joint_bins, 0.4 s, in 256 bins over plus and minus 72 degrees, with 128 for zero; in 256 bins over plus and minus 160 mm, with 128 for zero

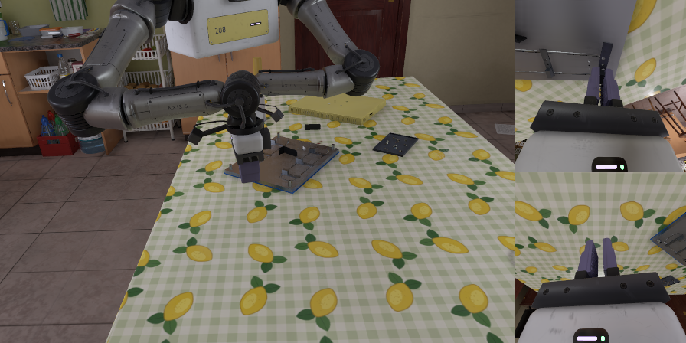R joints 50 50 -59 108 67 -94 -12, 478 -268 164, -1 3 -100, -89 46 2, 12. L joints 55 2 -106 119 45 -93 134, 211 -84 83, 9 -6 -99, 23 -97 8, 7. Torso joints 378. Base. Camera 1109 -697 571, -72 51 -47, 60 80 -6

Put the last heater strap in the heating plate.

129 127 127 127 126 126 127 33 120 127 123 122 128 130 133 0 128 128 128 128
